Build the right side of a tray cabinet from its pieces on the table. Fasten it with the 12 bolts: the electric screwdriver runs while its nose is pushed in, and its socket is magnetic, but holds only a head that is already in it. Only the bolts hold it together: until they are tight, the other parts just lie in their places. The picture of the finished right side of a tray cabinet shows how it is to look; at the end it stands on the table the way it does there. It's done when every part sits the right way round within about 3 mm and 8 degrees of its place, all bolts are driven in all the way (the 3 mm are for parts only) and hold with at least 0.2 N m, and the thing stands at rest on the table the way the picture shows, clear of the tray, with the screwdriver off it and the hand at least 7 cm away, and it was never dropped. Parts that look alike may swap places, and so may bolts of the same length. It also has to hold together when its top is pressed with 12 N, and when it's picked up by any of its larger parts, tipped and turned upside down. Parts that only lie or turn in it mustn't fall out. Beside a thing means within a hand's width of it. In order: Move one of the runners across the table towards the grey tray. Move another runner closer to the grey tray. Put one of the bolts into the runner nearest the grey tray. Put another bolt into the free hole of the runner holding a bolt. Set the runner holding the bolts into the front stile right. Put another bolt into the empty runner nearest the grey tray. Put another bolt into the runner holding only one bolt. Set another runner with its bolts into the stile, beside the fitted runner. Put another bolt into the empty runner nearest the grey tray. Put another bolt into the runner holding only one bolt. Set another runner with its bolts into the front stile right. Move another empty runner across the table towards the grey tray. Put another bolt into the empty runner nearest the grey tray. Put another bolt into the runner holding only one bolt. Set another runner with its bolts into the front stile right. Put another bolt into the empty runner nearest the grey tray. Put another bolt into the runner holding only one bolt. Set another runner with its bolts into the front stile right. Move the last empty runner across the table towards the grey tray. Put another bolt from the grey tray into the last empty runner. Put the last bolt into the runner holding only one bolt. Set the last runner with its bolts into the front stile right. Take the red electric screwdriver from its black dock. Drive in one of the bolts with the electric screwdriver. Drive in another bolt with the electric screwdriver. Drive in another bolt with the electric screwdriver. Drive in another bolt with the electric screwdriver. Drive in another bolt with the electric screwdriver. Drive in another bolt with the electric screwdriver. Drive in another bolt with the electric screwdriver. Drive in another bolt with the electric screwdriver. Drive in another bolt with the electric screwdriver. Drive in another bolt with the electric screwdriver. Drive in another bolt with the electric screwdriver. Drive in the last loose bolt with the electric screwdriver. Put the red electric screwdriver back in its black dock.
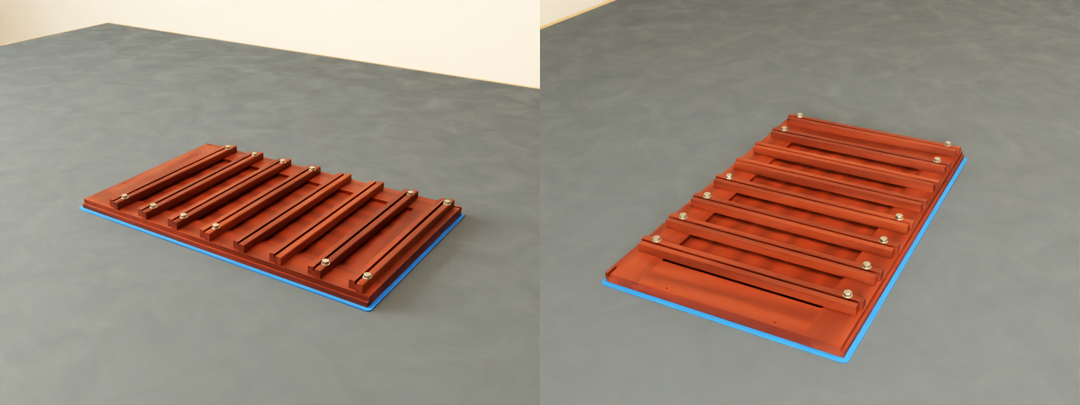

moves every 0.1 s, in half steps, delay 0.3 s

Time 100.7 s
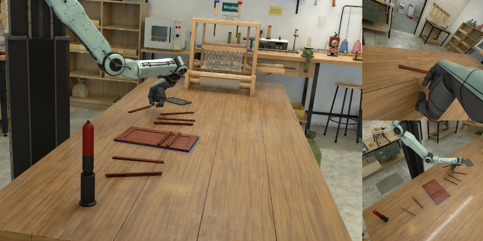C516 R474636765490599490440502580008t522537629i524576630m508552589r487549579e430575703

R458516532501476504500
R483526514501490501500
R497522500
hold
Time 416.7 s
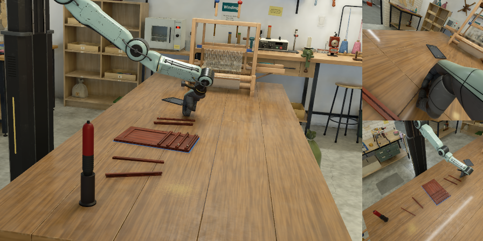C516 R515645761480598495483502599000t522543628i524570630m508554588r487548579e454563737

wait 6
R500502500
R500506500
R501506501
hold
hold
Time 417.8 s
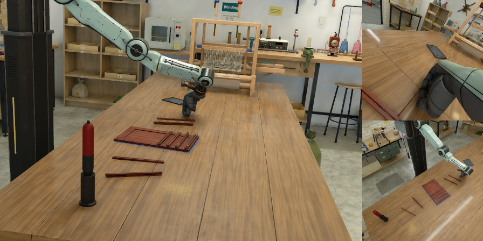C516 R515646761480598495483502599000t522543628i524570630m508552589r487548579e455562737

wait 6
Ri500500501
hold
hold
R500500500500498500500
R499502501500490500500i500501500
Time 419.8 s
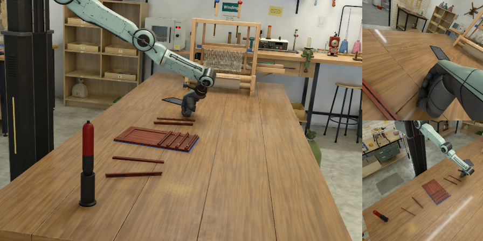C516 R515646762480598493475502597000t522543629i524570631m508552589r487548579e462551738

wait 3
Rt500502500i500497500
Rt500502499i500498499m500500499r500500499
Rt500502499i500498499m500500497r500500497
Rt500502499i500498499m500500496r500500496
Rm500500496
Ri500499500m500500496r500501497
Rt500501500m500500497
Rr500501498
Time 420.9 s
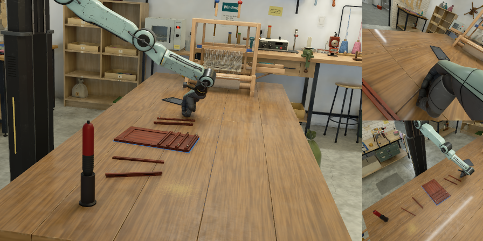C516 R515646762480598493475502597000t523545628i525568630m508552586r487548576e462552738

Rt500501500i500499500m500500499
Rt500501500
Rr500500499
Rt500501500
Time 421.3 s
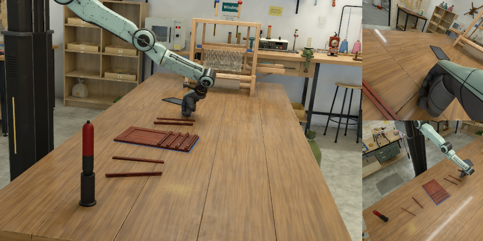C516 R515646762480598493475502597000t523546628i525567630m508553583r487549574e462552738

hold
hold
Rt500501500
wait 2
Ri500498499
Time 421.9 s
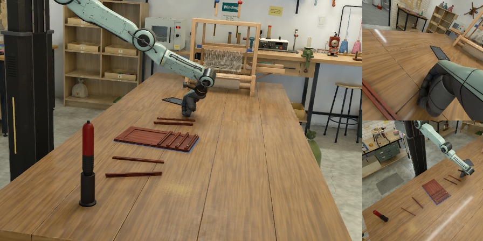C516 R515646762480598493475502597000t523546628i525567630m508553582r487549572e462551738

R500496500e496508501
R501490499e482534501
R500484497
R499482496500498497500
R504484493502500493500
R504488490504502490500
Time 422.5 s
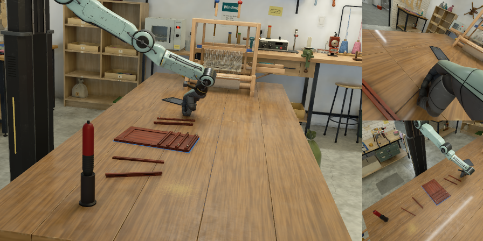C516 R515644761480598493475502597000t523546628i525567630m508553582r487549572e458558738

R503488489507502487500
R503488489506502486500
R505488487506502483500
R509486480510502476500
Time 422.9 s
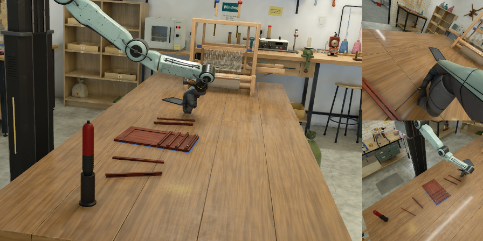C516 R516641760485599495475501597000t523546628i525567630m508553582r487549572e453565737

R512484472512504469500
R514484468515504464500t500502499
R515490461515504455500
R517498457513506449500
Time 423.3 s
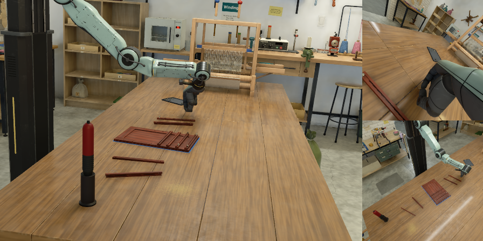C516 R518638757500600501477499597000t523546628i525567630m508553582r487549572e445575734

R512504455510508446500
R510508455508508445500t500501500
R508510459505506448500
R506514466504506455500
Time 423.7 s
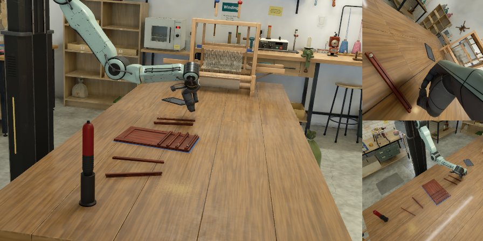C516 R523636749532594511480496598000t523547628i525567630m508553582r487549572e431586729

R503520480501504472500
R502522490500502489500
R502514496
hold
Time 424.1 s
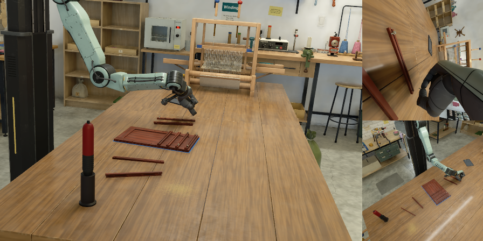C516 R526637740566574513484498599000t523547628i525567630m508553582r487549572e414596727

R500500500499500499500
hold
hold
hold
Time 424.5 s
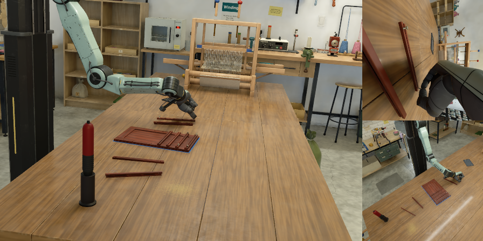C516 R526640739568572513484498599000t523547628i525567630m508553582r487549572e414596727

hold
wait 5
R501502501498500510500
R503504503495500527500
R504504502494500525500
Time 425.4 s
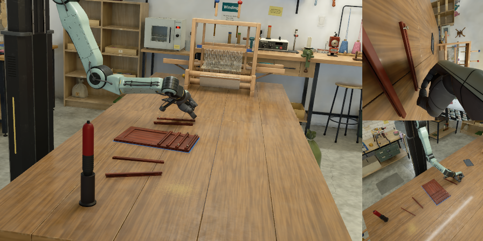C516 R526640739569571512484499599000t523547628i525567630m508553582r487549572e413596727

hold
R500502500500500503500
hold
R500498500
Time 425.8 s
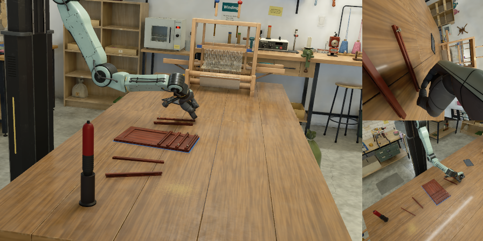C516 R527641740558581510484500599000t523547628i525567630m508553582r487549572e419593727

hold
hold
hold
hold
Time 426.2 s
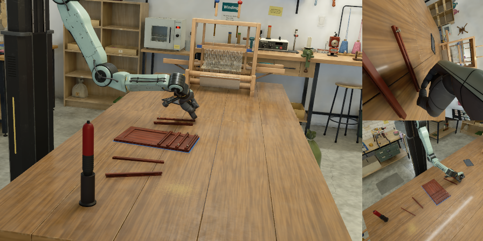C516 R527641740558581510484499599000t523547628i525567630m508553582r487549572e420593727

hold
hold
R500502500
R501506501500498500500
R501506501
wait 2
